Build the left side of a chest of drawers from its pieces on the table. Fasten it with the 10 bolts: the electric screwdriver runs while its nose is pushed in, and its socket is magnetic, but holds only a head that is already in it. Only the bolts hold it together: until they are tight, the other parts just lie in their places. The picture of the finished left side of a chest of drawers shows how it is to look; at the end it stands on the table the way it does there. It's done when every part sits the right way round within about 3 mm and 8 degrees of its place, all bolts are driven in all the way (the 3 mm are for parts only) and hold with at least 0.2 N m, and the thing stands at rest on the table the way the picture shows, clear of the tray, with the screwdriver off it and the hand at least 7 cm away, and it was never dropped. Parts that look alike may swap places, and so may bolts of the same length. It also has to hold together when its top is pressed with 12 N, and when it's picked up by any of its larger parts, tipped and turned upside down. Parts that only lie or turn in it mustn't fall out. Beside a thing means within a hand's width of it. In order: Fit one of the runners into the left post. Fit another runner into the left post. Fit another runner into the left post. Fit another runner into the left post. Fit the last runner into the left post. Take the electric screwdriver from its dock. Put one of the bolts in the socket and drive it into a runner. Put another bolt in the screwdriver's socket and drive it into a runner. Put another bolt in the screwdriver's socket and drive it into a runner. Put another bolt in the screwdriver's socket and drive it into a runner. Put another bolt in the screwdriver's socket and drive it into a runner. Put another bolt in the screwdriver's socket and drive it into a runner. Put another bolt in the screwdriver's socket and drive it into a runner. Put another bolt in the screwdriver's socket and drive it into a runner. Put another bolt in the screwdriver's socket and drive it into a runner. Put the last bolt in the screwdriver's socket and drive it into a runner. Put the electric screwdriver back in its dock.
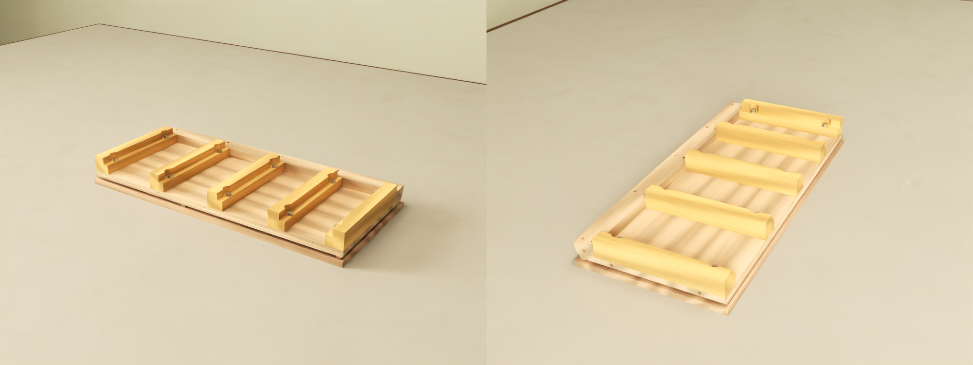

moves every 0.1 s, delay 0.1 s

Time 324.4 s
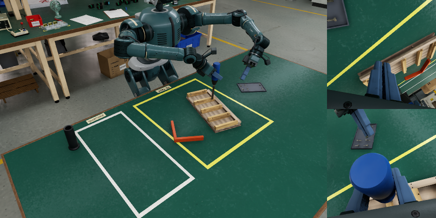C537 R570653524573564523531499405035e455608511 L605665540452576457499450413002e617613636

L477491488508472535500
R500506500 L477492488509475535500
L479493489509479533500
L483494491508484528500
L488496494506489520500
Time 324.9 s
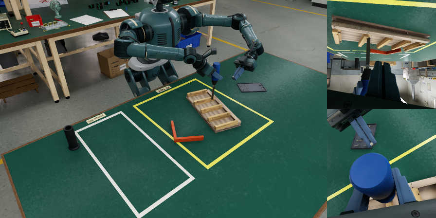C537 R570653524573564523531499405035e455608511 L592661534435546439564490424002e618621640

R500506500 L492498496503494512500
L497500498501498505500
L500500500
hold
R500506501
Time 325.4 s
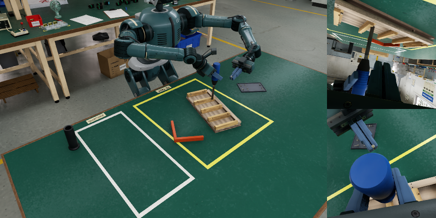C537 R570653524573564523531499405035e455608511 L590661533434541437569500428002e618623640

hold
hold
hold
R500506500
hold
